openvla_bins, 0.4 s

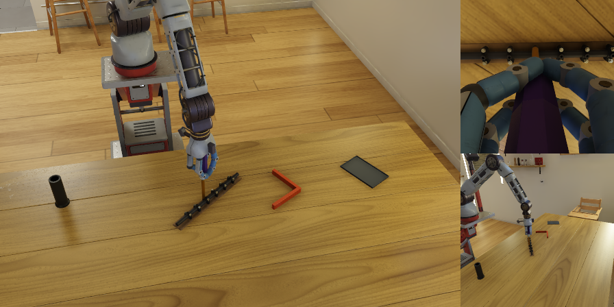R -87 57 1458, 1 76 65, 62 -52 59, 0, tips 21 -1 143, 18 9 146, -18 5 144, -18 -6 145. Base. Camera 1125, 1 -76 -64

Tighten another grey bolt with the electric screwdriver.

128 128 128 128 128 128 0 128 128 128 128 128 128 128 128 128 128 128 128 128 128 128
